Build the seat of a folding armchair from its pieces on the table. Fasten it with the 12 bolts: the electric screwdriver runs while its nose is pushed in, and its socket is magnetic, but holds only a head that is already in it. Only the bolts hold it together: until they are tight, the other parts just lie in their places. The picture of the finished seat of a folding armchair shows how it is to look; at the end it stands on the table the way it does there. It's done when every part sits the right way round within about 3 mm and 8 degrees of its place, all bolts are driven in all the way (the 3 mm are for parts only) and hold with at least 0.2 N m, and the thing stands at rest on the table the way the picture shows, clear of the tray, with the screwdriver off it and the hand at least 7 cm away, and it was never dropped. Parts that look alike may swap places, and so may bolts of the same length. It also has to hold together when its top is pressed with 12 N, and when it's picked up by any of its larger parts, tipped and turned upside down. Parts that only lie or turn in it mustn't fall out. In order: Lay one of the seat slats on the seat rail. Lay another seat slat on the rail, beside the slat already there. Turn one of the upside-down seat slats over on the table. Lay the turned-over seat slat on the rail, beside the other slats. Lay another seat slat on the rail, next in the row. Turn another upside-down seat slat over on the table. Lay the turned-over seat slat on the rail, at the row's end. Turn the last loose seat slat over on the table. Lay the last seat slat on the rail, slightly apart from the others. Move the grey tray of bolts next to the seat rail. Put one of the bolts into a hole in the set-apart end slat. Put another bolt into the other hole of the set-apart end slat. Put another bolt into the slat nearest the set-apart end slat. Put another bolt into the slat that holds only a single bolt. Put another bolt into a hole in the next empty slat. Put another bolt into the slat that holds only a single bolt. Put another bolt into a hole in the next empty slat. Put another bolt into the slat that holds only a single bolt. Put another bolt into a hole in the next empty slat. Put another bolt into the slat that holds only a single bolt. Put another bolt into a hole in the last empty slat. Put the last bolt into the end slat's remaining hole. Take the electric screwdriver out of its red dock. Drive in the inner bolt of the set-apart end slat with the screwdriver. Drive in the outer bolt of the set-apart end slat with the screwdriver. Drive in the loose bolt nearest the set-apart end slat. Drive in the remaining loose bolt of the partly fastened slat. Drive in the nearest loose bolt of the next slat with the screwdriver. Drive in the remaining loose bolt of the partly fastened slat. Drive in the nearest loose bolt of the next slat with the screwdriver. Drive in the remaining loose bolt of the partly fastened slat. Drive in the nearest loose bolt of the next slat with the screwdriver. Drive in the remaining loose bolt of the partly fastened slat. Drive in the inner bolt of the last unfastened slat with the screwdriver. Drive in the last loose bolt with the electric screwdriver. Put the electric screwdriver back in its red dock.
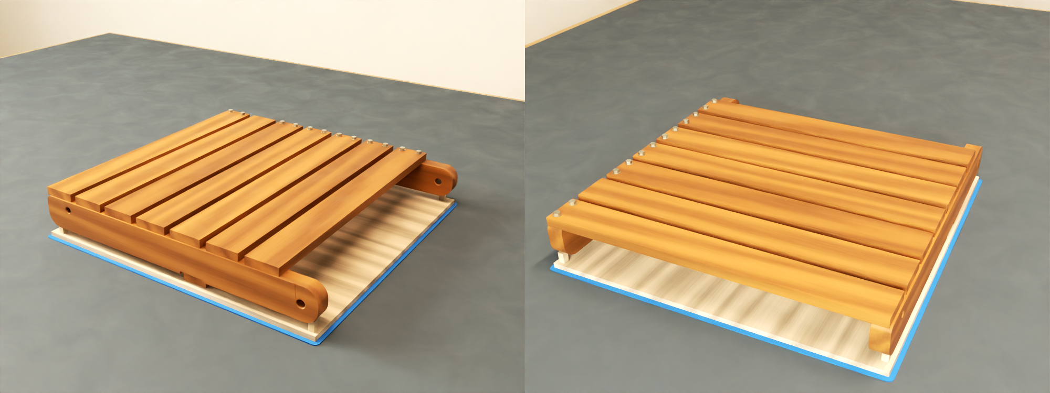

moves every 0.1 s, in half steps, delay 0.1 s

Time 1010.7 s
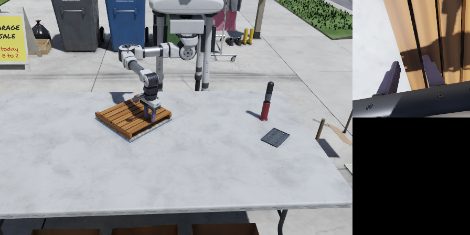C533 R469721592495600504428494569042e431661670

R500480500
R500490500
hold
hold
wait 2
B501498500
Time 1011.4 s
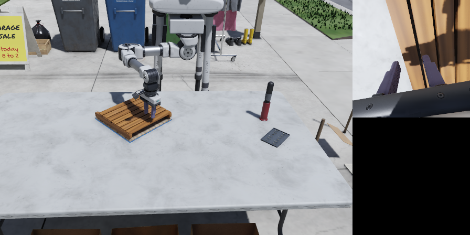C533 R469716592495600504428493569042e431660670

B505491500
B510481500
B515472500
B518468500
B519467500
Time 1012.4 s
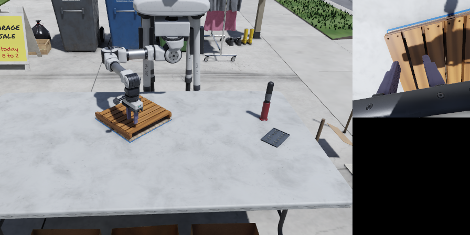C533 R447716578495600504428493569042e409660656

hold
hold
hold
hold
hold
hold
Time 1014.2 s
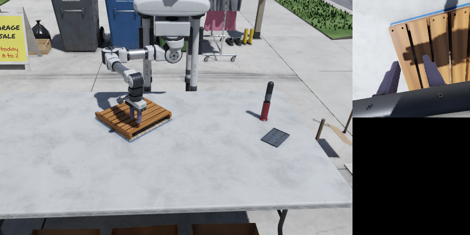C533 R454715578495600504428494569048e411660654

R600496499499498497540
R604496499501498498534
R604496499e533502434
R604500499498500499500
R606504500
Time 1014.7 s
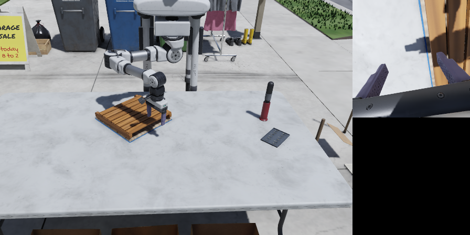C533 R484714578496600504427494568105e420659635

R606504500
R603500501
R603500501499500497500
R606502500
R608504500499498497500
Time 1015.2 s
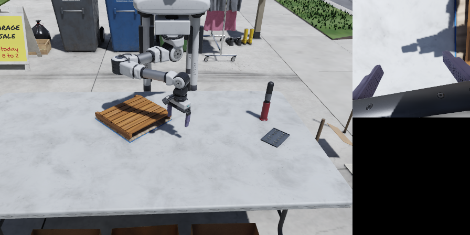C533 R512715578496600503427496568110e436658616

R608506500
R608506500e582510442
R607506498
R605506497
R602504498
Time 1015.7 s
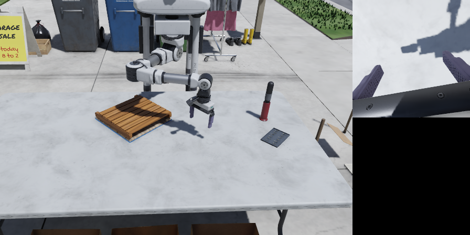C533 R541716578497600503427496568110e458659601

R603504501499498497500
R605506502
R607508502
R608508505498500499500
R607510502496500498500
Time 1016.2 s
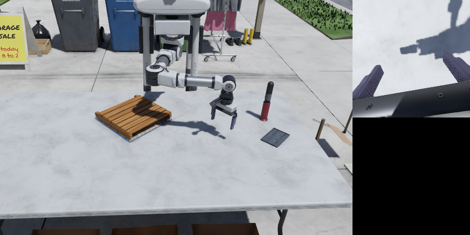C533 R569718578498600502426497567110e485659593

R602510498e595512493
R600510497499500497500
R601510500
R605512502499498497500
R606516500
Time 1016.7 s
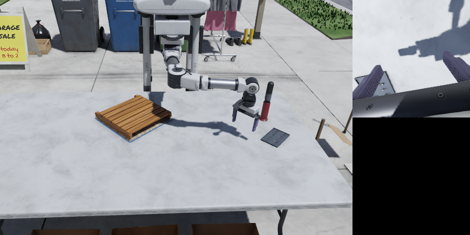C533 R597721578498600501426498567110e512662594

R606520500
R604524499
R601530500496500498500
R596536502
R579542502
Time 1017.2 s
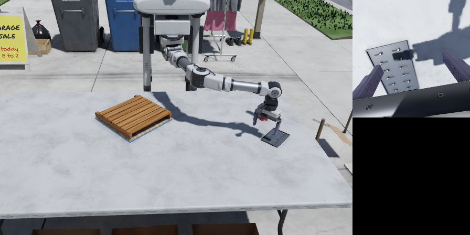C533 R622726579499600501426498567110e536664602

R559540498
R535530495
R516518493
hold
hold
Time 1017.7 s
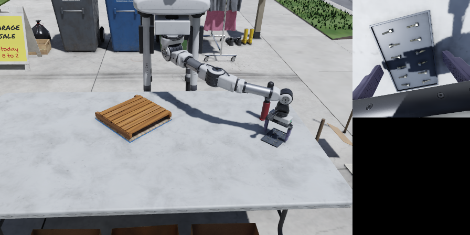C533 R636735578499600500426499567110e554668614

hold
hold
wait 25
R502502501
R502504501
R501506503
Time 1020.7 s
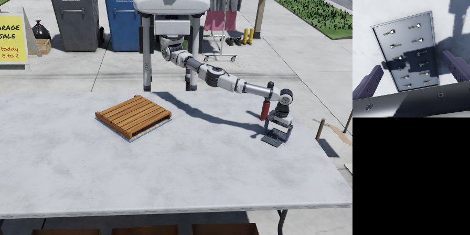C533 R636735578499600500426500567110e554669614

R500506500
R498508499
R498508499
R500506500
R500504500
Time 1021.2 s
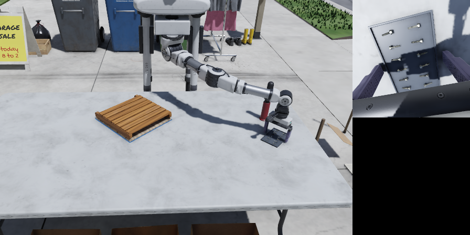C533 R636737578499600500426500567110e554669614

R499504502
hold
hold
R500500500500500500478
hold
hold
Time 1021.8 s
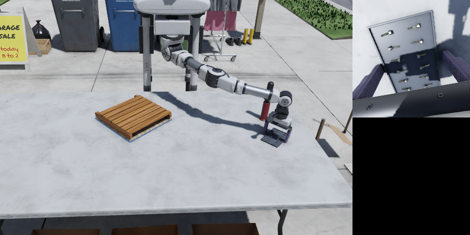C533 R636737578499600500426500567110e554670614

hold
hold
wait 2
R499500502500500500490
hold
hold
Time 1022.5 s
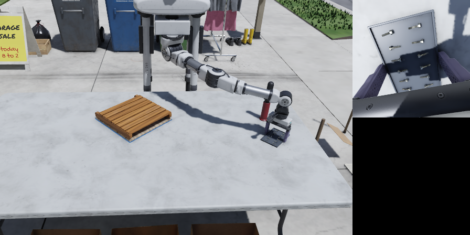C533 R636737578499600500426500567096e554670614

hold
hold
R500500500
hold
hold
hold
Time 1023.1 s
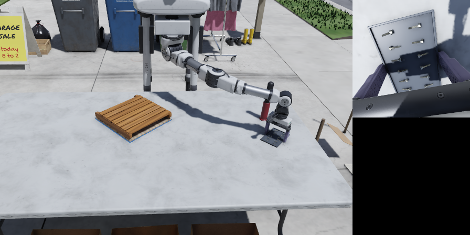C533 R636737578500600500425500567096e554670614

hold
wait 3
R500498500
R500494500
R500490500
R496478500
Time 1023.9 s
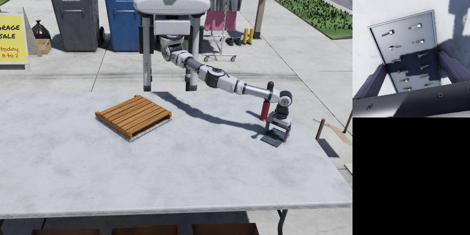C533 R636737578499600500426500567096e554670614

R489466500
R482450497
R475446498
R465448496
R457452493
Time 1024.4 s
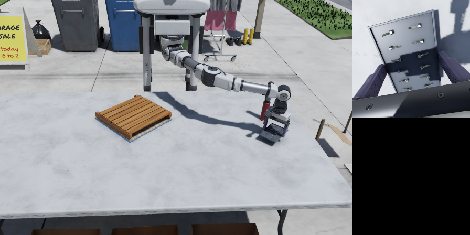C533 R631727578500600500426500567096e545664607

R452454491
R447456493
R444458495
R442462494
R439466495
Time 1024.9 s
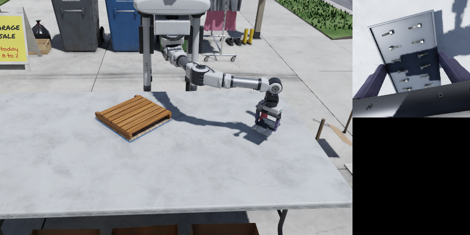C533 R616718576500600500426500567096e529659599

R435470495
R433474494
R433476494
R435478495
R433478494
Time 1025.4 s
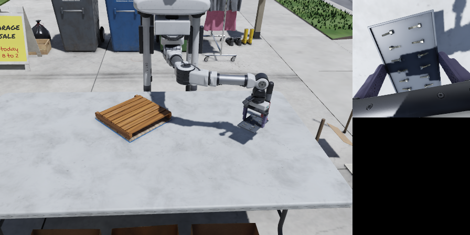C533 R599712575500600499426500567096e510656594

R431480494
R432480492
R432482492
R432482492
R432484492e436502502
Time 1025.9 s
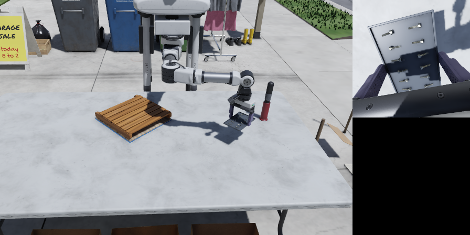C533 R580709572500600500426500567096e492654593

R429484493
R429488493
R429490493
R432486492
R435484491
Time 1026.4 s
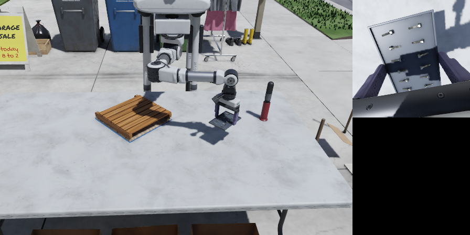C533 R563707571500600500426500567096e478655595

R435484491
R434488493
R432488492
R431490494
R431490494
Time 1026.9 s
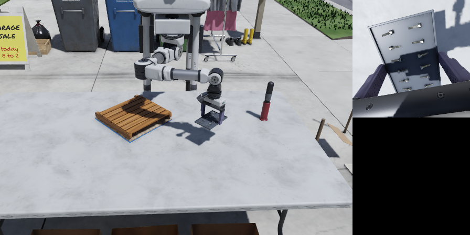C533 R546705568500600500426500567096e463654599

R432492492
R432492492
R432492492
R435492491e456508530
R435492491
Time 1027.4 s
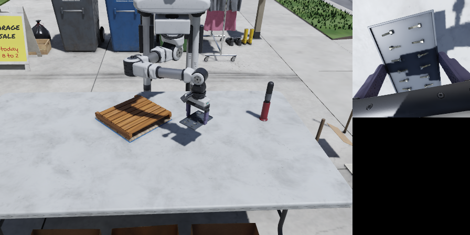C533 R525704566500600500426500567096e446654608

R432494492
R431492496
R432494498
R432492496
R433492494
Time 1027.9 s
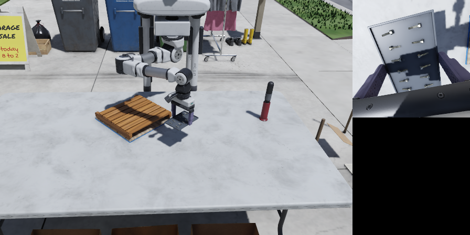C533 R507704564500600500425500567096e435655617

R431494494
R429494493
R430496491
R432496492
R433498494
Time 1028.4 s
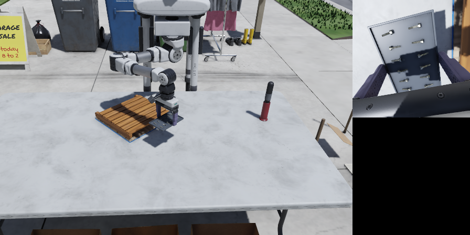C533 R490704562500600500425500567096e427655625

R433500494
R432502492
R432500492
R429498493
R429496493
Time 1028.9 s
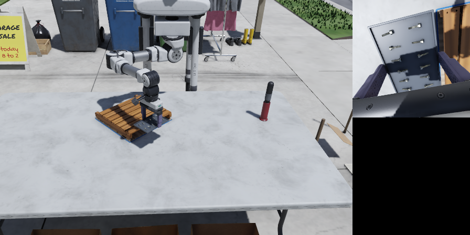C533 R472706560500600500425500567096e421657633

R431498494
R432500492e487512523
R432502492
R432504492
R432506492
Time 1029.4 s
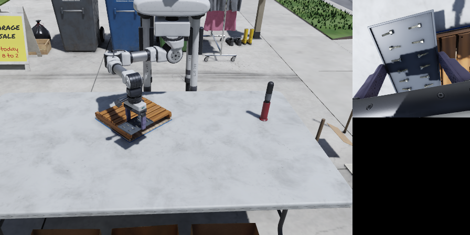C533 R453708558500600500425500567096e417659640

R433508494
R435508495
R433506494
R431504496
R431506496
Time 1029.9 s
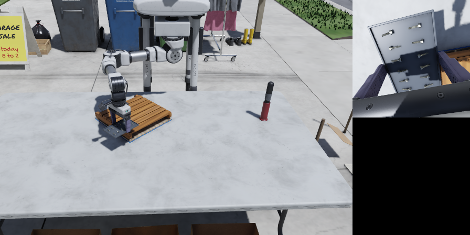C533 R435711556500600500425500567096e415660644

R432508492
R435510491
R436512493
R436516493
R438520494
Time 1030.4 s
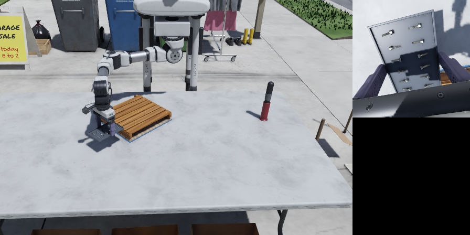C533 R415717554500600500425500567096e415662644

R440524493
R440526493
R445528493
R448530494
R457532495
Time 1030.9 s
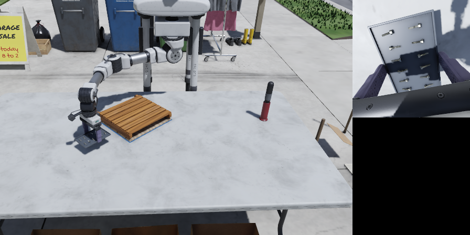C533 R401725552500600500426500567096e416665642

R463534496
R471530497
R479528498
R485522500
R491516501
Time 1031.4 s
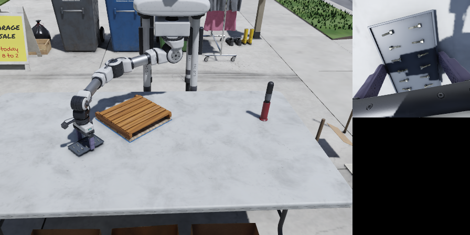C533 R392736551500600500426500567096e419671638

R495506502
hold
R499494502
hold
hold
hold
R502496501
hold
R502498501
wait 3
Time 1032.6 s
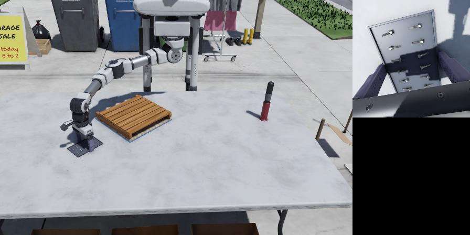C533 R391737551500600500426500567096e419672638

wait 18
R502504501500498500514
hold
hold
hold
hold
hold
hold
hold
hold
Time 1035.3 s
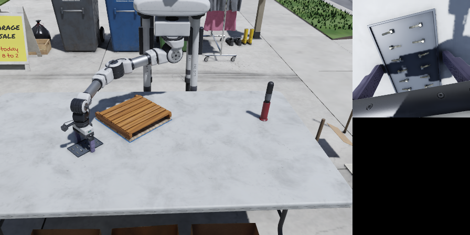C533 R392738551500600500425500566110e419672638

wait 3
R501494498
R501488498
R500480500
R502474501
R502474501
R502480501
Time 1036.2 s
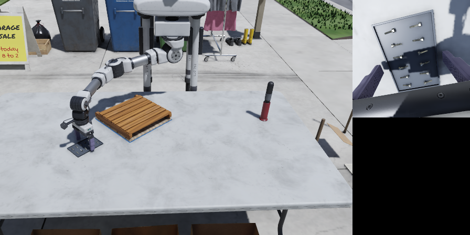C533 R392733551500600500425500566110e418669638

R502488501
hold
hold
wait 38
R500498500
R497490501
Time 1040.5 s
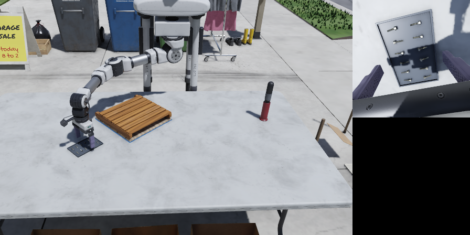C533 R392731551500600500425500566110e418669638

R497480501
R498470504
R499466502
R498472499
R501480498
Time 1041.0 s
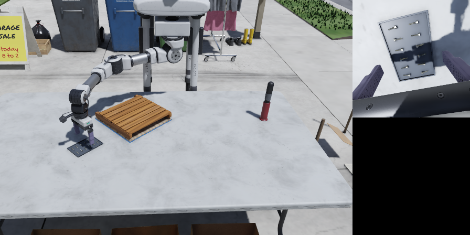C533 R392725552499600500425500566110e417665639

hold
hold
hold
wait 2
B500499500
B499495500
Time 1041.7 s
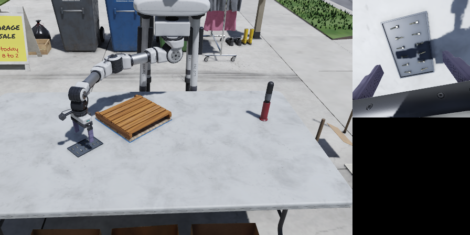C533 R392723552500600500425500566110e417664639

B498490500
R498500499 B498485500
B497480500
B496475500
B495471500
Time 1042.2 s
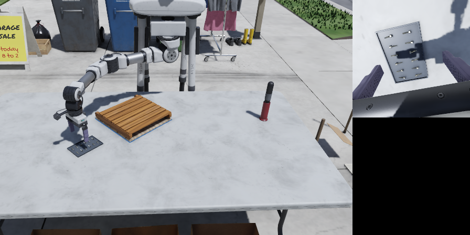C533 R383723552500600500425500566110e409664639

B495467499
B495464499
B494461500
B494459500
B494458500
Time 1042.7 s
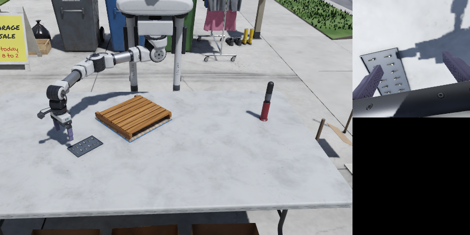C533 R365723554500600500425500566110e393664641

B494457500
B493457500
B493458499
B494459499
B494460500
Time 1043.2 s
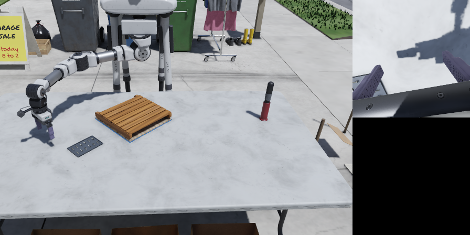C533 R339723556500600500425500566110e365664643

B494463500
B495466500
B496470500
B496474500
B496479500
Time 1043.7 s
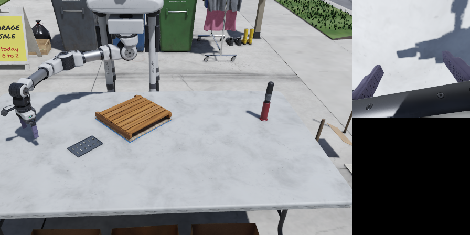C533 R321723558500600500425500566110e348664645

B497483500
B498488500
B499494500
hold
hold
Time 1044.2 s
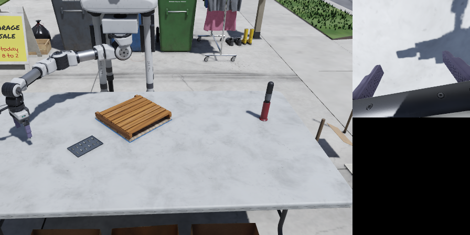C533 R316723558500600500425500566110e342664645

hold
hold
hold
hold
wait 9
R511498500501494503500
